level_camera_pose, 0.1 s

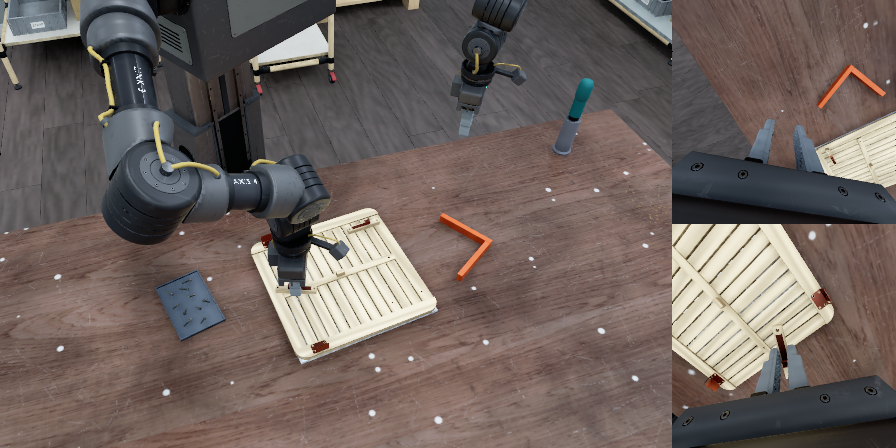R -68 897 654, 0 100 0, -3 0 -100, 11. L 295 804 1026, 0 100 0, -34 0 -94, 28. Base. Camera 1007, 1 74 67, 100 -1 0
R483724413500600500497500400011 L574701507500600500466500406028 B500500500

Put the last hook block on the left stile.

R484724414500600500497500400000
